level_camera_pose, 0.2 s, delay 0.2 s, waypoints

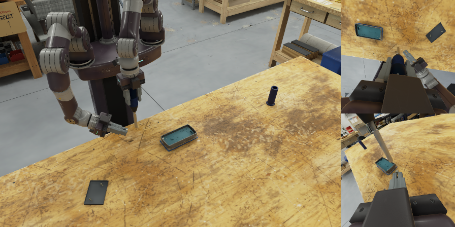R -206 864 897, 93 37 -7, -13 14 -98, 3. L -152 689 900, 0 100 -1, -85 0 -53, 37. Base. Camera 1767, 0 65 76, 100 0 0
R448716474593537493487514402003 L462672475500600499415500447037 B500500500

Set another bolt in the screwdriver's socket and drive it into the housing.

R454717476595529490490500401000 L462672475499600500415499447027 B500499500
